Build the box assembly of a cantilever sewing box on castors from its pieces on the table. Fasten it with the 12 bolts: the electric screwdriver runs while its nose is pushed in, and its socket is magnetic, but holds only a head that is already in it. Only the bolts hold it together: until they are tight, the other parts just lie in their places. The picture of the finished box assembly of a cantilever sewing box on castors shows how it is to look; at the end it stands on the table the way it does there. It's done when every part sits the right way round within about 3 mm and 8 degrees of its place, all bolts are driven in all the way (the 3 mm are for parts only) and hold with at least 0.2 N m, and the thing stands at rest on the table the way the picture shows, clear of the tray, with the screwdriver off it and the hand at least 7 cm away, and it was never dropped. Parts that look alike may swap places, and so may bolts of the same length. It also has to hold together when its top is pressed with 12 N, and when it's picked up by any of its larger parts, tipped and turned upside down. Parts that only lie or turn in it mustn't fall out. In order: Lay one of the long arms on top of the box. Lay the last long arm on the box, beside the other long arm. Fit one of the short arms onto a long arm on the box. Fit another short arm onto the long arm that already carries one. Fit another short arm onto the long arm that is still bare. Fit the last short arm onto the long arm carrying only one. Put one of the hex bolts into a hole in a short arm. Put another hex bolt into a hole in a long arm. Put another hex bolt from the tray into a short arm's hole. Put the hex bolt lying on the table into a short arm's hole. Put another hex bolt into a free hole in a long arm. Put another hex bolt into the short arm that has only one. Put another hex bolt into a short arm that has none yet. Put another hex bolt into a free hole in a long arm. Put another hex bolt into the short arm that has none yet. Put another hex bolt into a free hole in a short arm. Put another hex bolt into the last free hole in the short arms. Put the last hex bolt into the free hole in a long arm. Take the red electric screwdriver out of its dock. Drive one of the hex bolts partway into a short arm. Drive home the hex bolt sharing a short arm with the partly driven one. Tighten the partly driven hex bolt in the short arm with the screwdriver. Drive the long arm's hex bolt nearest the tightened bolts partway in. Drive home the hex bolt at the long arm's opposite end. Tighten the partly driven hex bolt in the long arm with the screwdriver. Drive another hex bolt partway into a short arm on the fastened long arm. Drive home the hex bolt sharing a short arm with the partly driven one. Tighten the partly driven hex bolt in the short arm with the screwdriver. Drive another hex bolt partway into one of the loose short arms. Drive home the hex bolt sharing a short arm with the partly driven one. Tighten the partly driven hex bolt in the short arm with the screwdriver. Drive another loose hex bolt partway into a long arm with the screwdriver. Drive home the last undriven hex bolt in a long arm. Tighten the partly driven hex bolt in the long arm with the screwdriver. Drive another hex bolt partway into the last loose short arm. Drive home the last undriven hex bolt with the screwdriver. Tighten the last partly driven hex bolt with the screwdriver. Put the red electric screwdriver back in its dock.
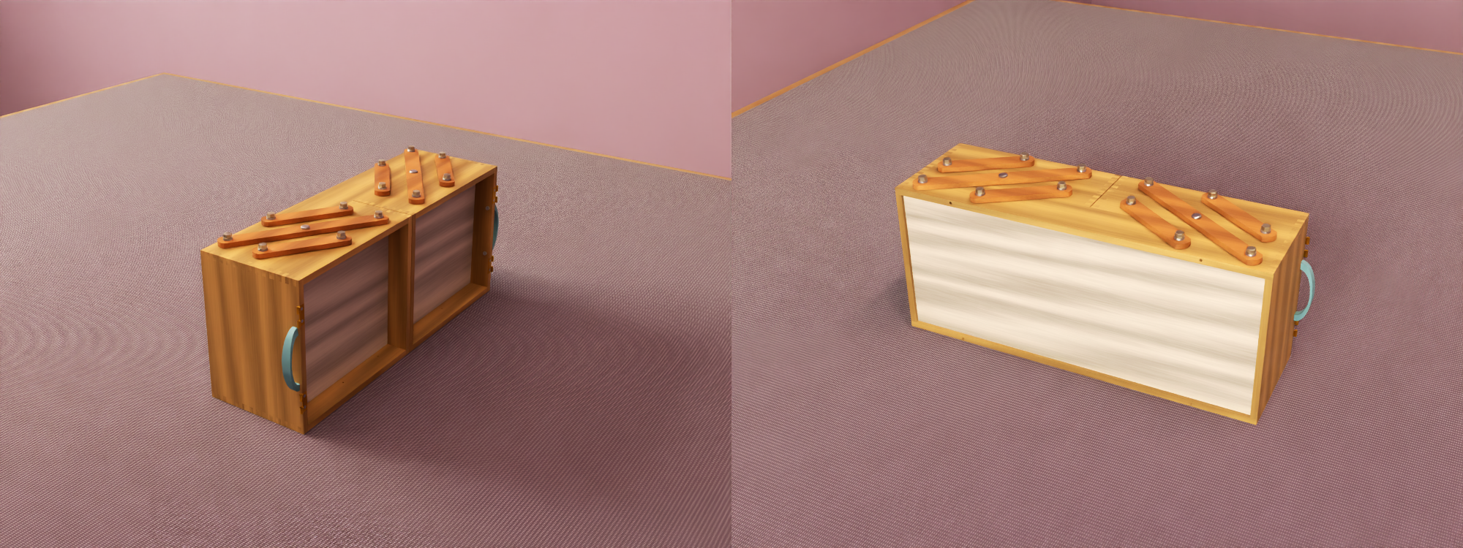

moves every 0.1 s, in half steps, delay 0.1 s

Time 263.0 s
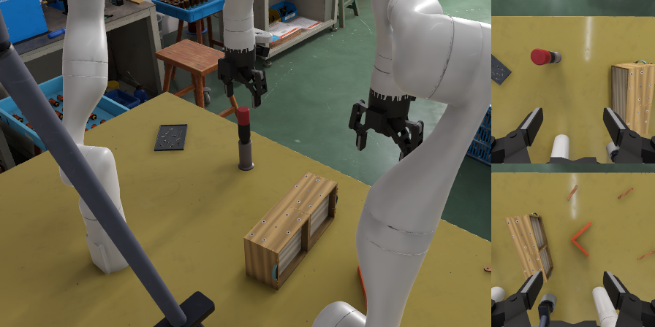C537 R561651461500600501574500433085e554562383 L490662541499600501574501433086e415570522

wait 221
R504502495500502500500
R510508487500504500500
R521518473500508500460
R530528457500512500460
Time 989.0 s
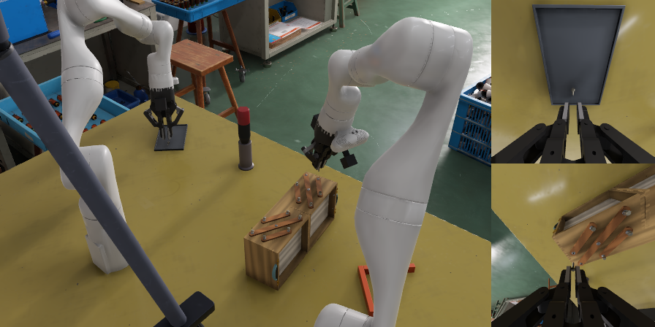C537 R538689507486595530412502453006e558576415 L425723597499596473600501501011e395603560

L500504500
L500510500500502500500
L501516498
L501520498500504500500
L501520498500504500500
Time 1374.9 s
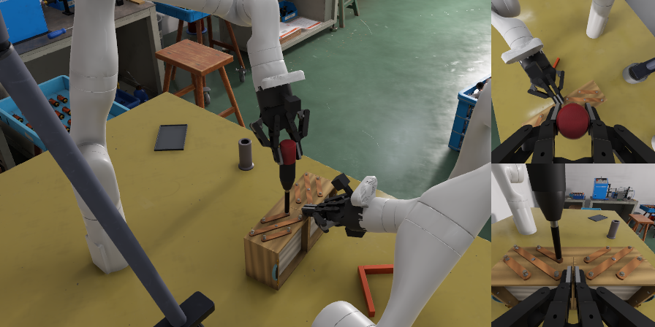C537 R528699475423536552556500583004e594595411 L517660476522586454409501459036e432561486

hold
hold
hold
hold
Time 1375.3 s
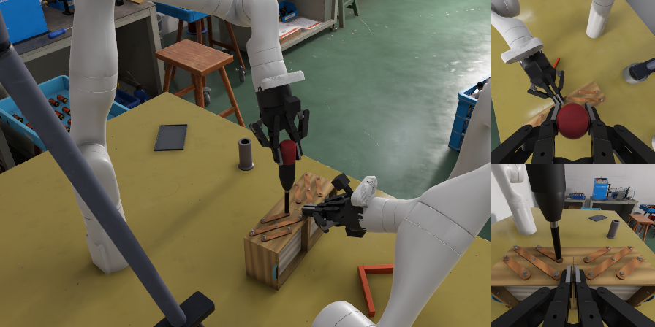C537 R528699475423536552556500583004e594595411 L517660476522586454409501459036e432561486

hold
R500506497
R500510497 L500504500
L500500500
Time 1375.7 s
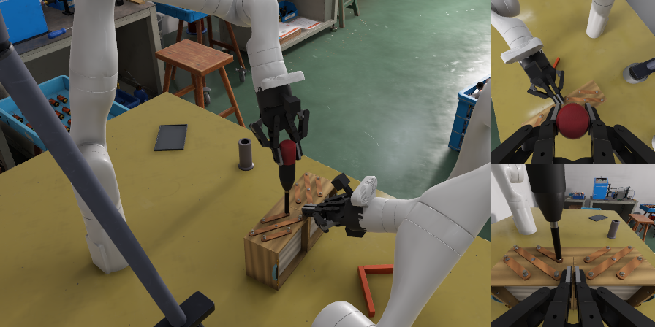C537 R528699475423536552556500583004e594595411 L517660476522586454409501459036e432561486

L500496500
hold
hold
hold
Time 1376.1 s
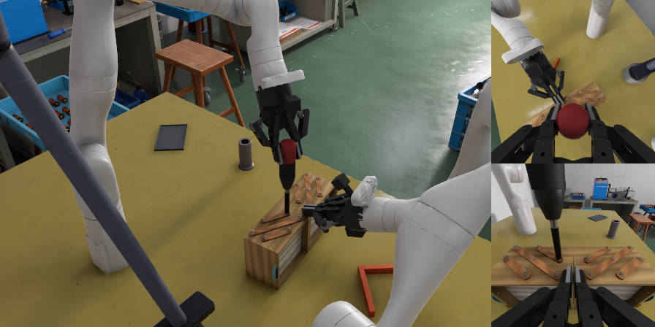C537 R528699475423536552556500583004e594595411 L517659476522586454409501459036e432561486

hold
R501508498
R500510497
R500508497
R500512497
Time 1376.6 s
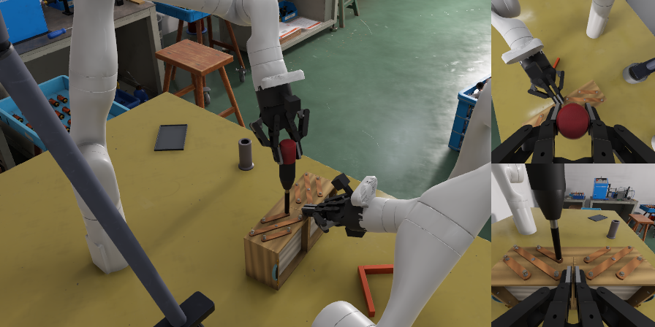C537 R528699475423536552556500583004e594595411 L517659475522586454409501459036e432561486

R501508498 L500504500
R500510497 L500506500
hold
L500508500
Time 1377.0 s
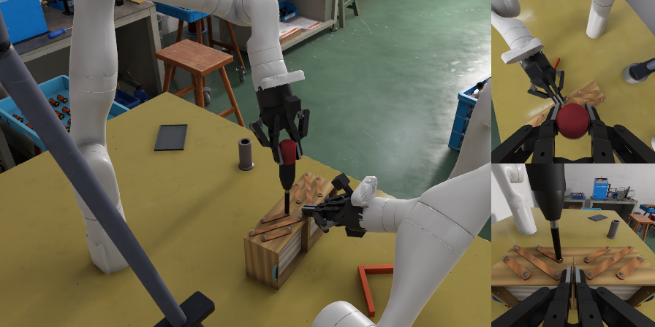C537 R528699475423536552556500583004e594595411 L517660475522586454409501459036e432561486

hold
L500508500
L500508500
L500510500
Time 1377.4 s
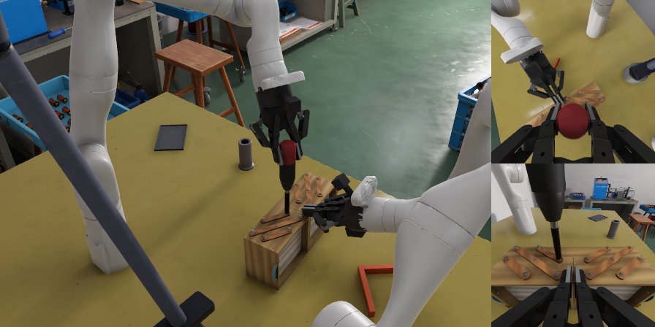C537 R528699475423536552556500583004e594595411 L517660475522586454409501459036e432561486

L500510500
L500510500
L500510500
L500512500
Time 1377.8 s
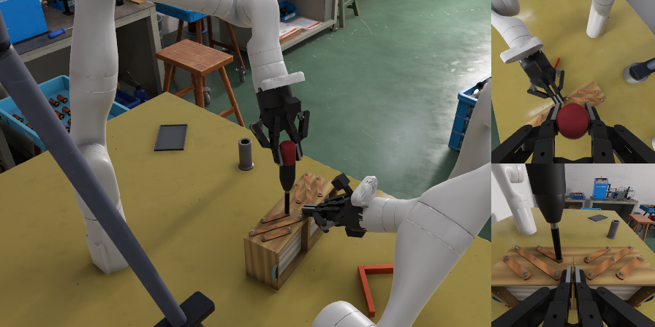C537 R528699475423536552556500583003e594595411 L517660475522586454409501459036e432561486

hold
hold
hold
hold
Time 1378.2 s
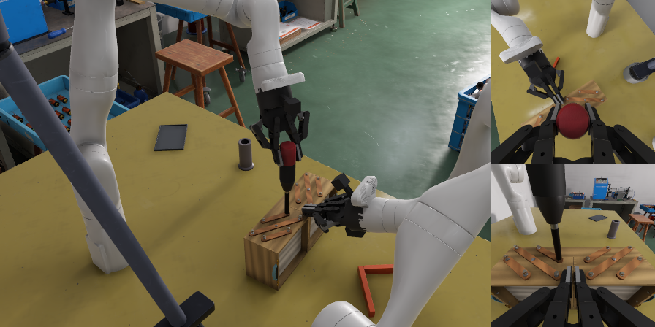C537 R528699475423536552556500583004e594595411 L517661475522586454409501459036e433561486

hold
hold
hold
L500508500
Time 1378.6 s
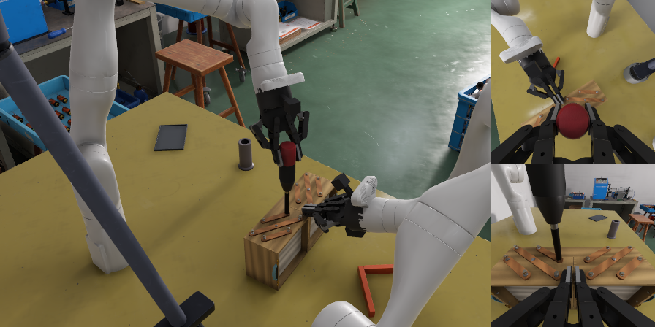C537 R528699475423536552556500583004e594595411 L517661475522586454409501458036e432561486

hold
R501508498
R500510497 L500502500
R501508498 L498496499
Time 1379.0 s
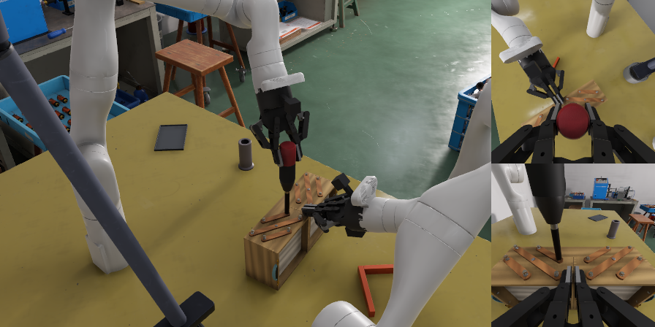C537 R528699475423536552556500583004e594595411 L517661475522586454409501459036e432561486

R500512497 L498496499
R501508498
R500510497
hold
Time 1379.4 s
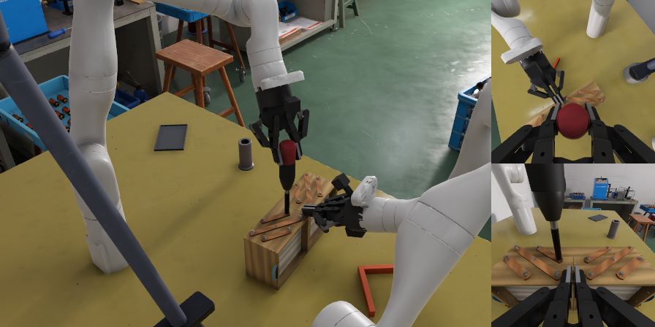C537 R528699475423536552556500583003e594595411 L517660475522586455409501458036e432561486

hold
hold
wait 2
R501508498
R500510497
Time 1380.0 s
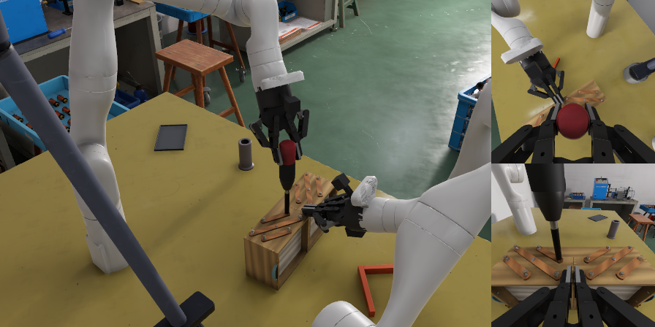C537 R528699475423536552556500583004e594595411 L516660475522586455409501459036e432561486

R501508498 L500498500
R500510497 L500494500
R501508498 L500486500
R500510497 L497476500
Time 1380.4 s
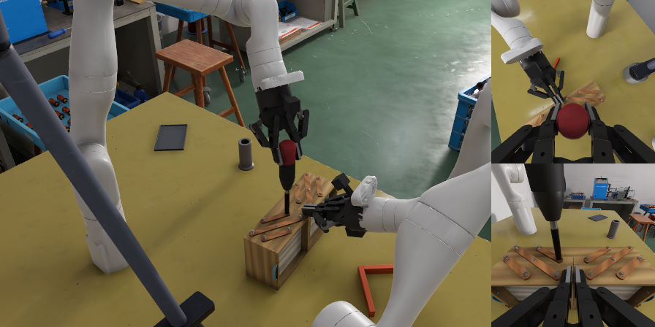C537 R528699475423536552556500583004e594595411 L516660475522586455409501459036e432561486

R501508498 L492468497
R500510497 L486474495
R501508498 L471478488
R500510497 L457480484
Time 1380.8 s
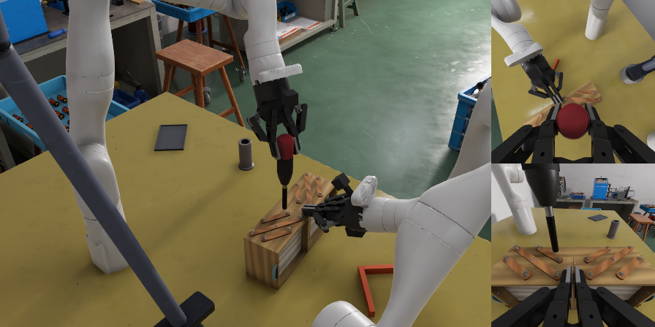C537 R528699475423536552556500583004e594595411 L515655475522586455409501459036e429560484

R500508497 L452486481
L456492482
L468496486
L479496491
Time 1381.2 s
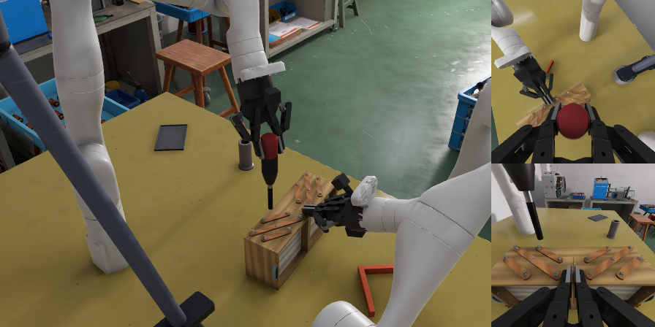C537 R528699475423536552556500583004e594595411 L506652471522586455409501458036e419558480

L490496497
hold
L499498502
hold
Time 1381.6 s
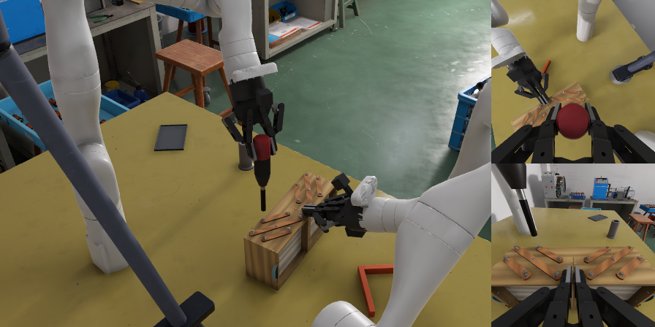C537 R528699475423536552556500583004e594595411 L503652470522586455409501459036e417558479

hold
hold
hold
hold
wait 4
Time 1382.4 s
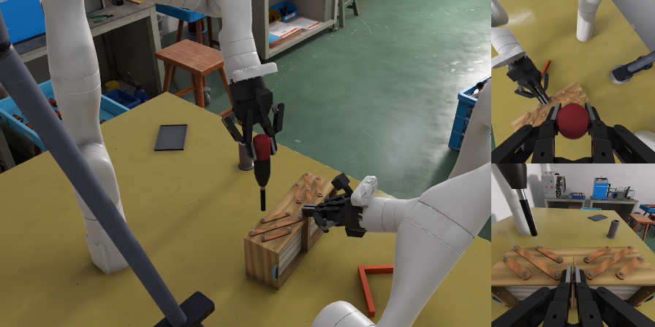C537 R528699475423536552556500583004e594595411 L503652470522586455409501459036e417558479

hold
hold
hold
R501510498
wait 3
R500508497
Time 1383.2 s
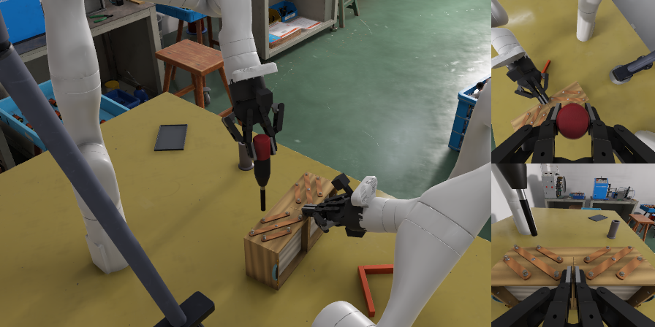C537 R528699475423536552556500583003e594595411 L503652470522586455409501459036e417558479

R500510497
R501508498
hold
R500510497
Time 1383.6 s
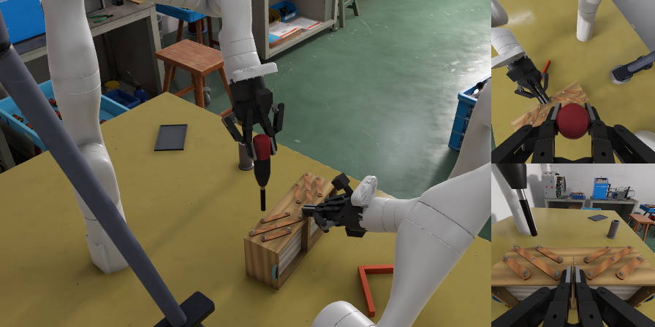C537 R528699475423536552556500583003e594595411 L503652470522586455409501459036e417558479

hold
R501508498
R500510497
hold
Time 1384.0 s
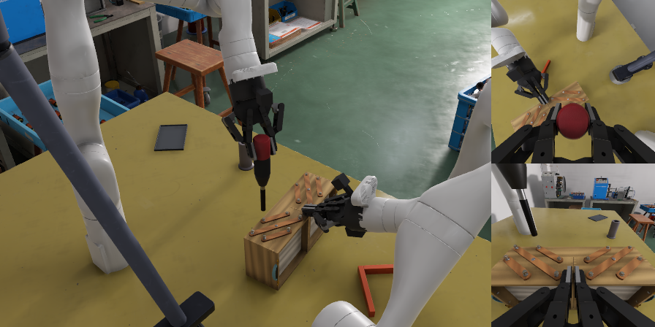C537 R528699475423536552556500583004e594595411 L503652470522586455409501459036e417558479

hold
hold
hold
R500508497
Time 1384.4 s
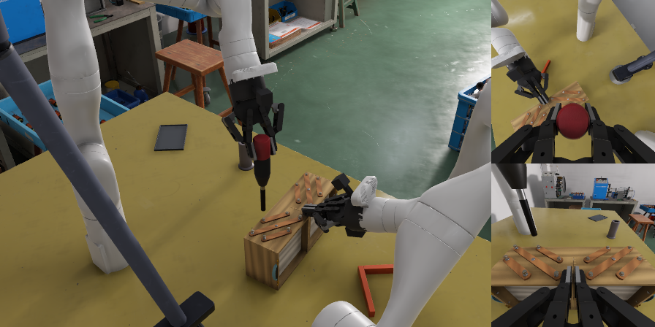C537 R528699475423536552556500583004e594595411 L503652470522586455409501459036e417558479

hold
hold
hold
hold
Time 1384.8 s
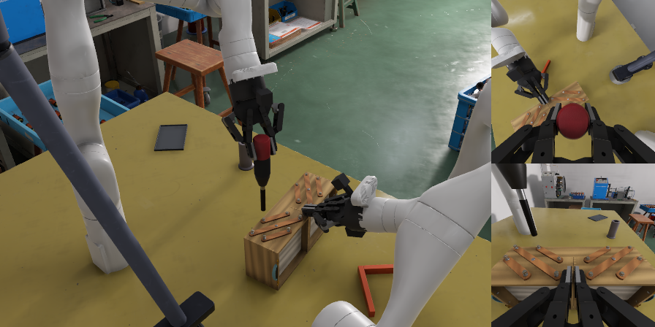C537 R528699475423536552556500583003e594595411 L503652470522586455409501459036e417558479

R500510497
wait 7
R500508497
R500510497
R501508498
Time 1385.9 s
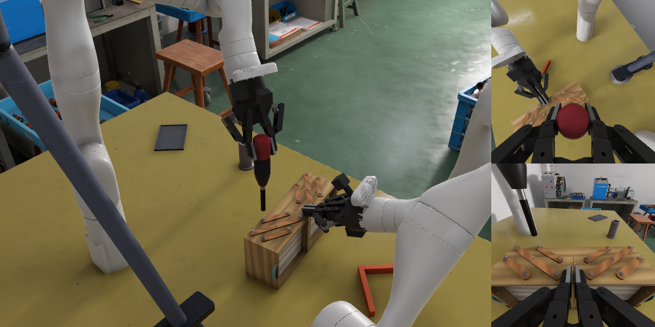C537 R528699475423536552556500583003e594595411 L503652470522586455409501459036e417558479

R501510498
hold
R500510497
R500508497
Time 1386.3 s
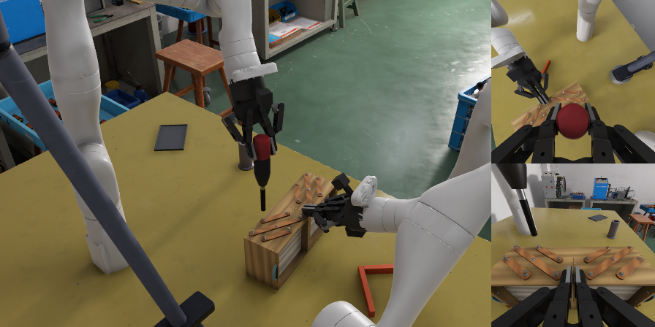C537 R528699475423536552556500583004e594595411 L503652470522586455409501459036e417558479

R501510498
hold
hold
hold
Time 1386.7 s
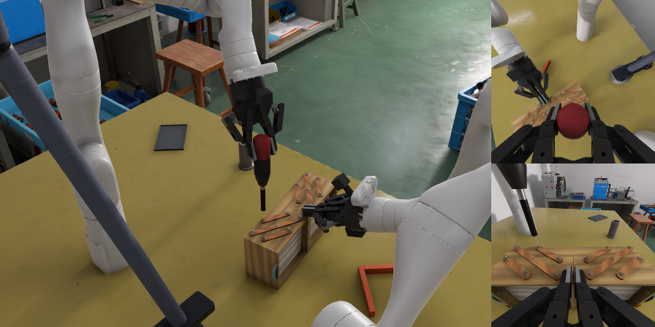C537 R528699475423536552556500583004e594595411 L503652470522586455409501459036e417558479

R500508497
hold
hold
hold
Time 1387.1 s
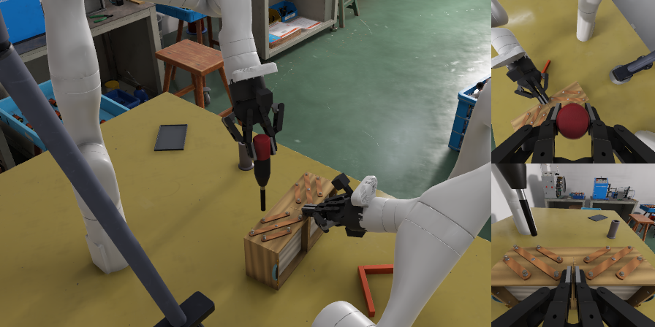C537 R528699475423536552556500583003e594595411 L503652470522586455409501459036e417558479

L500500500
L500506500
R500510497 L500512500
L500514500
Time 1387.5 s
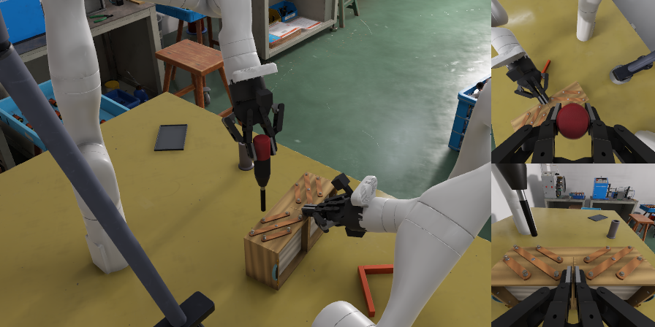C537 R528699475423536552556500583004e594595411 L503653470522586455409501459036e417558479

L500512500
L499512502
L500512500
L502512501
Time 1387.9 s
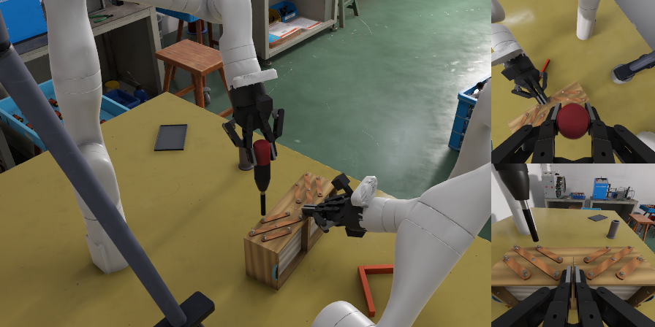C537 R528699475423536552556500583004e594595411 L503656470522586455409501459036e418558480

L500512500
L499514502
L499510502
L500504500
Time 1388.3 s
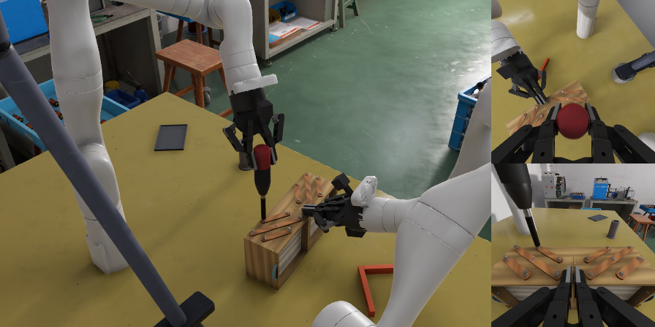C537 R528699475423536552556500583004e594595411 L503659470522586455409501459036e419558480

hold
hold
hold
hold
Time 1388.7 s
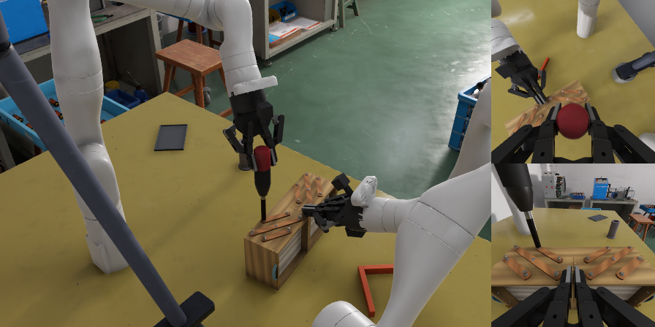C537 R528699475423536552556500583004e594595411 L503659470522586455409501459036e419558480

hold
L500502500
hold
L500504500
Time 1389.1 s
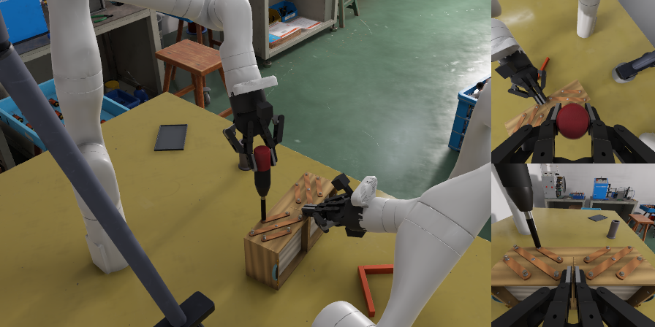C537 R528699475423536552556500583004e594595411 L503659470522586455409501459036e419558480

L499506502
L499508502
L499508502
L500508500
